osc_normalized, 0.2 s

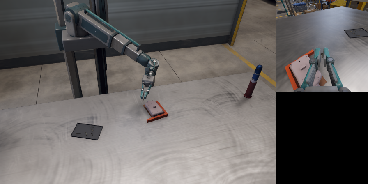R 655 292 111, 81 -48 -33, -51 -86 0, 6. Base. Camera 1572 5 888, -76 21 -62, 26 97 1

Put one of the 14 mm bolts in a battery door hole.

[-0.045, 0.189, -0.094, -0.083, -0.148, 0.002, 1.00, 0.000, 0.000, 0.000]
